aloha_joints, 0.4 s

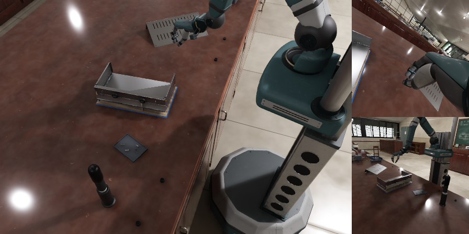R joints 7 37 130 -39 9, 576 -42 175, 28 6 -96, 94 -24 26, 8, tips 16 34 125, 21 58 126, 4 58 125. Torso joints 706. Base. Camera 13 847 944, 34 -53 -78, -84 -53 -1
[0.120, 0.641, 2.264, -0.675, 0.162, 0.09, 0.016, 0.034, 0.125, 0.021, 0.058, 0.126, 0.004, 0.058, 0.125, 0.706, 0.000, 0.000, 0.000]

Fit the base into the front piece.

[0.270, 0.673, 2.101, -0.563, 0.126, 0.05, 0.015, 0.037, 0.124, 0.021, 0.057, 0.125, 0.004, 0.057, 0.126, 0.706, 0.000, 0.000, 0.000]
